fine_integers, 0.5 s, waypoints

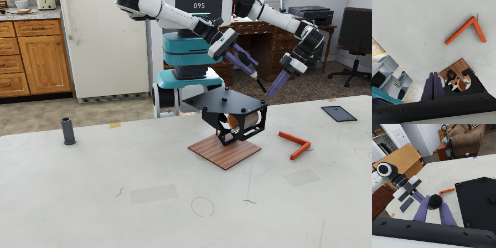R 425 136 273, 56 64 -52, 40 -77 -50, 30. L 428 229 156, -8 -52 -85, 99 -13 -1, 2. Base. Camera 1528 -378 659, -86 20 -47, 23 97 0
42546,13550,27306,-22702,-2516,-9437,2974,42794,22929,15586,20511,17954,-5850,173,0,0,0

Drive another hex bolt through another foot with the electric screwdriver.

42544,14006,26942,-22683,-2503,-9440,87,42785,22924,15600,20509,17951,-5851,0,0,-1,0
